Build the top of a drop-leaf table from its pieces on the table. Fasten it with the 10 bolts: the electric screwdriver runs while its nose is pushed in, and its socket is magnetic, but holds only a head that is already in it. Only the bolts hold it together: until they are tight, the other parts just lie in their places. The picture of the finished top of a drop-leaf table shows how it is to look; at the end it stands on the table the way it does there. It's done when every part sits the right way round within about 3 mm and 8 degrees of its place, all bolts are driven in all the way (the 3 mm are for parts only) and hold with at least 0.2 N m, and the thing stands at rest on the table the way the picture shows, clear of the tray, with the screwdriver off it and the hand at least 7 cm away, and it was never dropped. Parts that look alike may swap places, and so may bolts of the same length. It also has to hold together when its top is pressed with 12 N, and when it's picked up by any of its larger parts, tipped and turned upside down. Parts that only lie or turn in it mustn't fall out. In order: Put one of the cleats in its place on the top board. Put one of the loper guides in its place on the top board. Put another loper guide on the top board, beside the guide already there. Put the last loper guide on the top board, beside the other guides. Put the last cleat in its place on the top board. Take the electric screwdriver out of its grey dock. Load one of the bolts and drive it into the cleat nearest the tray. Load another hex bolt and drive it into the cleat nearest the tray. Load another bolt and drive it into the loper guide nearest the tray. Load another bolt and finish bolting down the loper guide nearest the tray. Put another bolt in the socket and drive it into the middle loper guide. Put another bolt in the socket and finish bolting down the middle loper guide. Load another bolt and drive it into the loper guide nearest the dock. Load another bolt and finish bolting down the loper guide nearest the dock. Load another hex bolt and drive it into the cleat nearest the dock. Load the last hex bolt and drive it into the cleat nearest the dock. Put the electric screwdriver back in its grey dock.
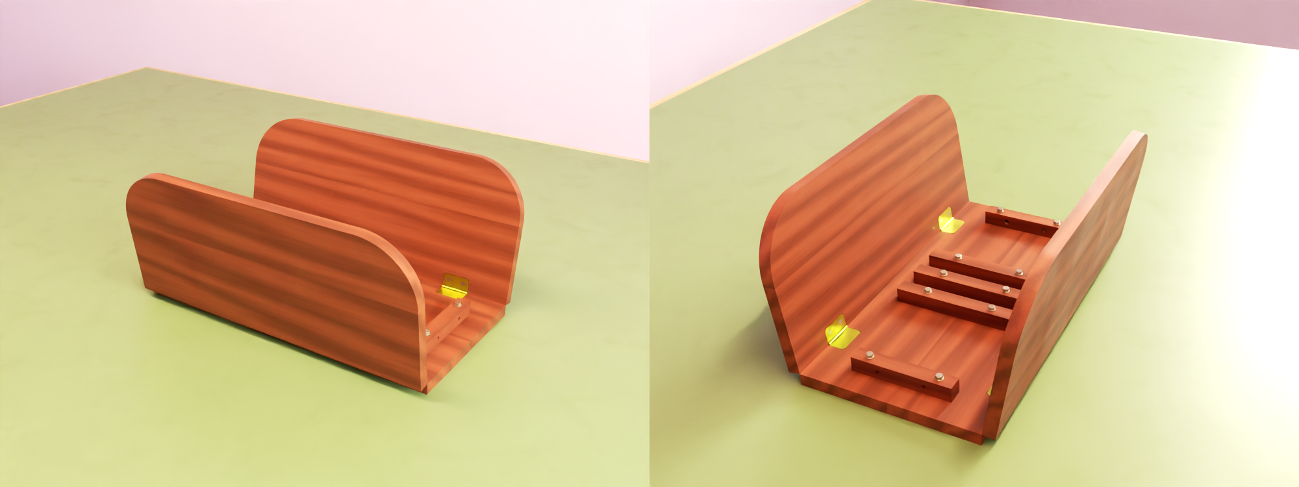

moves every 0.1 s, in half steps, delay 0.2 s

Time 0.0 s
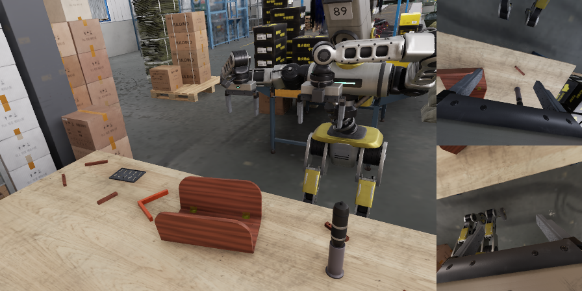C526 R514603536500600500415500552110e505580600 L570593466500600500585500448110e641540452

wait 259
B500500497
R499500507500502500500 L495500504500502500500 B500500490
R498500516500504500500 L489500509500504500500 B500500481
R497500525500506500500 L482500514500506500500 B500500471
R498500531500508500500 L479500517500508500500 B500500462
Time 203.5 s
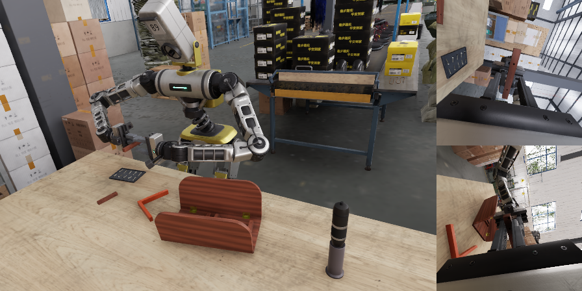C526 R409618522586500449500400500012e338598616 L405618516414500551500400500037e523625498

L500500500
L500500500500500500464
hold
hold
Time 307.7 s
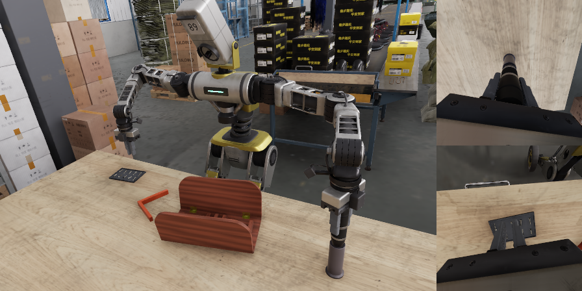C526 R379654569500600500592500461014e393572634 L564636396501600500579500561038e584581465

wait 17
L497494499
L497480499
L497460499
L500440500
L500426500
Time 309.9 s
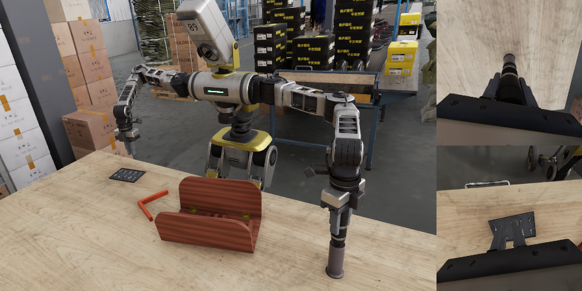C526 R379654569500600500592500461014e393572634 L563635396501600500579500561038e584580465

L500418500e491468495
L500414500
L498412501
L487422510500498500500
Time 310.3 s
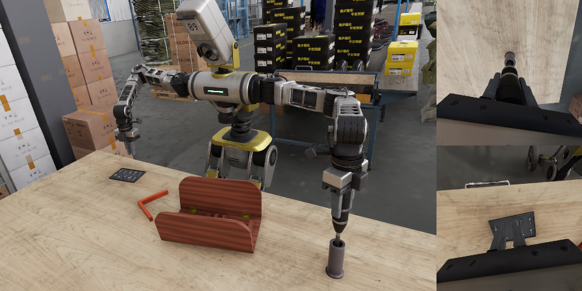C526 R379654569500600500592500461014e392572634 L563620396500600500579500561038e583576464

L459440525500496500500
L437460543500492500500
L423476550500492500500
L419488555500492500500
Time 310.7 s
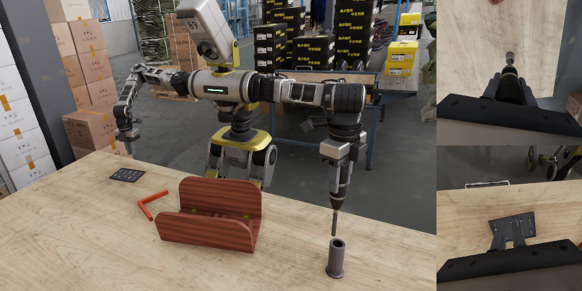C526 R379654569500600500592500461014e392571634 L559604398500600500578500562038e581570464

L415492556502490499500
L415492556503490501500
L417492555501490502500
L417492555501490502500e482490492
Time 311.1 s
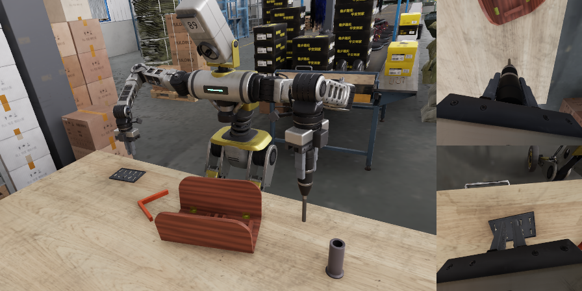C526 R379654569500600500592500461014e392571634 L542600410501600499574500567038e582571464

L415490556501490502500
L414488554500490500500
L414490554500492500500e464478485
L415490556501492502500
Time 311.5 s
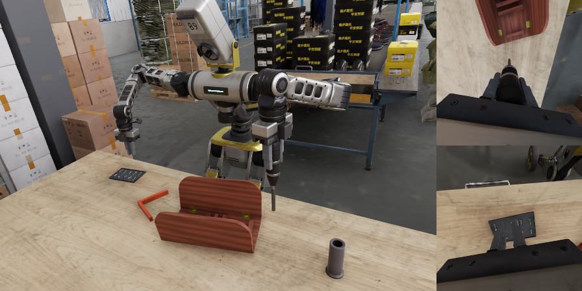C526 R379654569500600500592500461014e392572634 L524599422500600500569500573038e578569462

L416490558501490502500e454478486
L415492556500490500500e448474489
L416488553500490500500e442464491
L416488553500490500500
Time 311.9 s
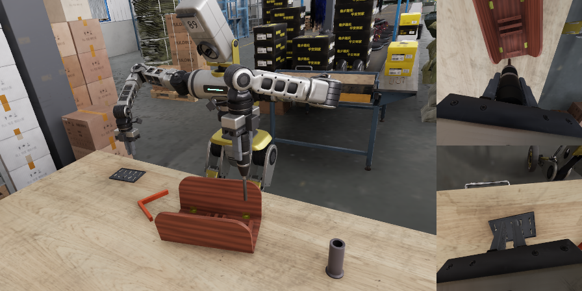C526 R379655569500600500592500461014e392571634 L505597434500600500563500577038e569565459

L418490553500492500500
L418490553501492502500
L419490555501490502500e431478500
L427490549500492500500
